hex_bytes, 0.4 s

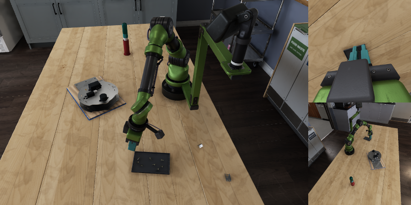R -86 696 544, -20 98 4, 21 0 98, 13. Camera 765, 0 65 76, 100 0 0

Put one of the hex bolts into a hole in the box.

6DE6CA82989C7BF4E8DB7
